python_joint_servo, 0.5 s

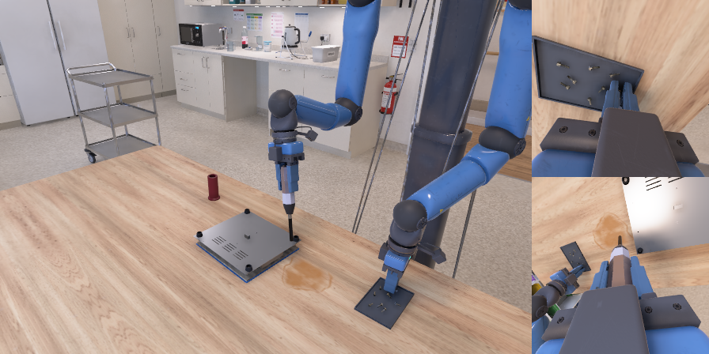R joints -6 -1 113 14 -103 11, 438 -126 238, 10 25 -96, 0 -97 -25, 33. L joints -11 -14 85 3 -70 -63, 318 157 17, 1 -5 -100, -96 -29 1, 8. Torso joints 832. Base. Camera 1034 516 694, -56 -70 -44, -78 63 0
right.servo_j([-0.098, -0.026, 1.968, 0.252, -1.806, 0.184])
right.gripper.move(0.033)
left.servo_j([-0.197, -0.238, 1.489, 0.049, -1.230, -1.091])
left.gripper.move(0.008)
torso.move(0.832)
base.move(0.000, 0.000, 0.000)

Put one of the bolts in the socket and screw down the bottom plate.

right.servo_j([-0.097, -0.025, 1.971, 0.254, -1.809, 0.185])
right.gripper.move(0.023)
left.servo_j([-0.199, -0.234, 1.476, 0.047, -1.221, -1.088])
left.gripper.move(0.000)
